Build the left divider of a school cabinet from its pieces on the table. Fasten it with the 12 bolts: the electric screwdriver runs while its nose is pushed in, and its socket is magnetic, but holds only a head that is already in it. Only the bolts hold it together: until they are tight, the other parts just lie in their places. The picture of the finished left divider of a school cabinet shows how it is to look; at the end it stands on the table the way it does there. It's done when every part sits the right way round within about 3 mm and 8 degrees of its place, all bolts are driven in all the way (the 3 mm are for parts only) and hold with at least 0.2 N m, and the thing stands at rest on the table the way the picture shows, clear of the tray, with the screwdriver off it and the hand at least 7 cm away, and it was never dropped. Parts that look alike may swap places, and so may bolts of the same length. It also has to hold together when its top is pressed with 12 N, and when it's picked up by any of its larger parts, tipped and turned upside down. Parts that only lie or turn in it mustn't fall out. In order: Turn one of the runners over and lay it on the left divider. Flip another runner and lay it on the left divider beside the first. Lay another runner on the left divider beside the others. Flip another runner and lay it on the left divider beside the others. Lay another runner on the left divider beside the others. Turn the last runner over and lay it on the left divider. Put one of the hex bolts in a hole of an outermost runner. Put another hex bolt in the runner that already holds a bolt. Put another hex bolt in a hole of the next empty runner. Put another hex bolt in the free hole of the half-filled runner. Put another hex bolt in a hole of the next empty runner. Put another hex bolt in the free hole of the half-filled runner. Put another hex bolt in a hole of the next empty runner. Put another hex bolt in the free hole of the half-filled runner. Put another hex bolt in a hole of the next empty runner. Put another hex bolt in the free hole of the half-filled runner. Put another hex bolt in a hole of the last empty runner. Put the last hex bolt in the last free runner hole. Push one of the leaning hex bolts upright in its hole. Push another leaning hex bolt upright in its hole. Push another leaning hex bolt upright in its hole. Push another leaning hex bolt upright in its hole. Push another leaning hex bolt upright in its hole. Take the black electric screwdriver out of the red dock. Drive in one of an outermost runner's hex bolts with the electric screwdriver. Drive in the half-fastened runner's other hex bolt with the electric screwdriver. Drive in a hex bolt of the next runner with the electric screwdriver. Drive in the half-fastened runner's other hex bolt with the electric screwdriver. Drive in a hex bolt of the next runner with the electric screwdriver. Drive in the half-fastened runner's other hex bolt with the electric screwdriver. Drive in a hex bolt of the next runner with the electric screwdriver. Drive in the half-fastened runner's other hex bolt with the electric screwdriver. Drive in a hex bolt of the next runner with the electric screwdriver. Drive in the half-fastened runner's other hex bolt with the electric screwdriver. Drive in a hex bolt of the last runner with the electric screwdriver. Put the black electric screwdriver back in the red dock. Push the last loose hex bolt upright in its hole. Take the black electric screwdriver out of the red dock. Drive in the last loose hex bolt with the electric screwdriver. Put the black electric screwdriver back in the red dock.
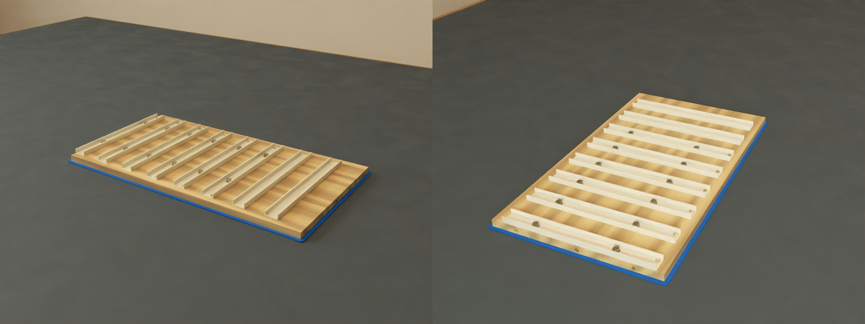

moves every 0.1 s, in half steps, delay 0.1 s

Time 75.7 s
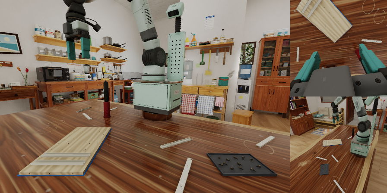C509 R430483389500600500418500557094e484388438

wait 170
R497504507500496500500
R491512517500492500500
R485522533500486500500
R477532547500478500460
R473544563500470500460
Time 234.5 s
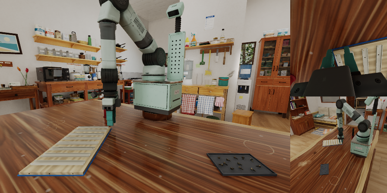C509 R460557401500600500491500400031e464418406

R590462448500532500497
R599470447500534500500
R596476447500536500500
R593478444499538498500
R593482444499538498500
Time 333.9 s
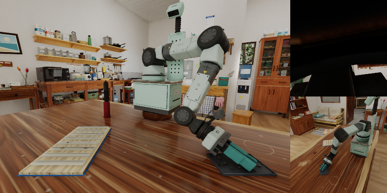C509 R575562332565540435571500570012e568466390

hold
R500500500500500500497
hold
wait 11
R500496500500502500500
R497490499501504502500
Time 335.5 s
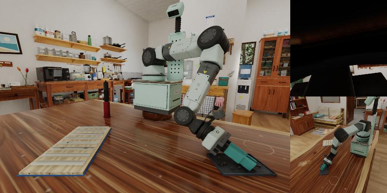C509 R575562332564540435571500570006e569465390

R488484500505508504500
R476480503509516507500
R465478504511526510500
R456480505514536512500
R449482508519542512500
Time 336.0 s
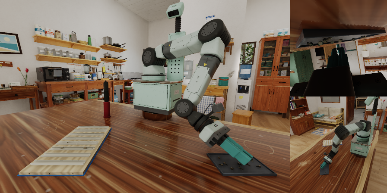C509 R569557332551548429581500559006e571454393

R442484512522544510500
R437488515522546510500
R438490517523546507500
R439490518525546506500
R439492518524546504500
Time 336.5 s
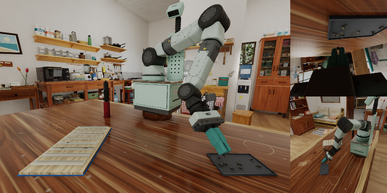C509 R555554335519565426597499524006e571441398

R440494517523548503500
R440494517522548501500
R441496519522546498500
R438496521521546497500
R441496522519548493500
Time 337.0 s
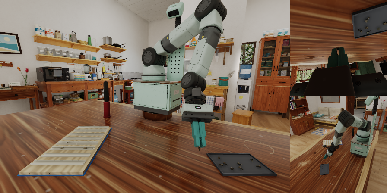C509 R537552341486581442597500477006e566430400

R442498521518548491500
R447498520518546491500
R447498520517546490500
R446500519514548489500
R446500519514548489500
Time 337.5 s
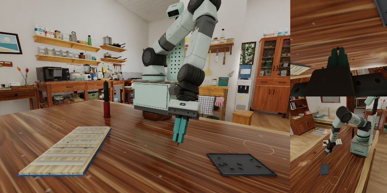C509 R523551346474589464580499440006e558425397

R447498520513548487500
R449498519511548487500
R449500519508550486500
R449498519507550484500e445494482
R450496518505548485500
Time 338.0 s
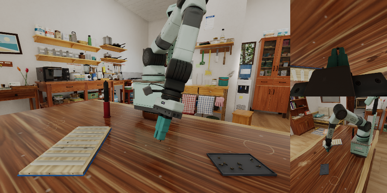C509 R507551352474596488541500409006e541422390

R449496517505548485500
R448496518503550486500
R448498518501550486500
R449498517499548487500
R448498515499548487500
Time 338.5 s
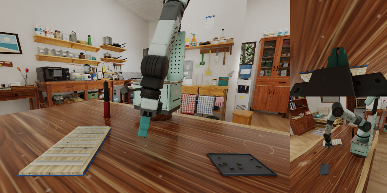C509 R493550357485599500496500400006e524420387

R450500514499548487500
R447500513498550489500
R445498514497550490500
R447498513495550491500e450500502
R445502514495550491500
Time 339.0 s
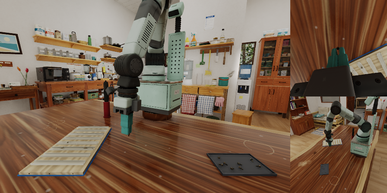C509 R479550360497600502451500413006e508420387

R447506516494550494500
R448506515494550494500
R447508513492550495500
R444510512492550495500e454510504
R442510512493552497500
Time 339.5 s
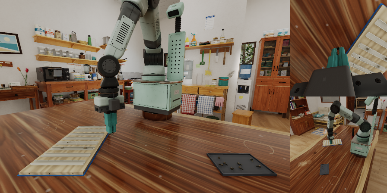C509 R466551364502600497419500441006e497421388

R442512512495552499500
R444516512495550499500
R447520513495546499500
R454520513497540499500
R467520511497530499500
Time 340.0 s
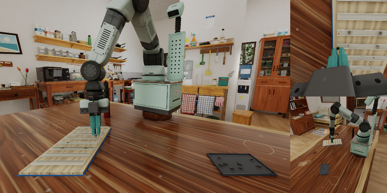C509 R451555367502600490401500484006e485425389

R480522505498518501500
R490518503498508501500
R498512501
R498506501
R500504500
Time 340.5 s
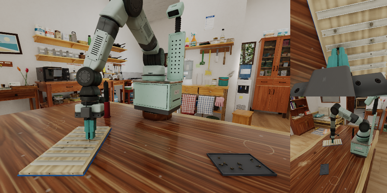C509 R446560369500599489400500500006e480429389

R500504500
hold
hold
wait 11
R500502500
R498504501
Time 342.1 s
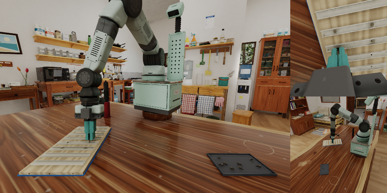C509 R446561369500599489400500500006e479429389

R498504501
R500502500
hold
R500502500
hold
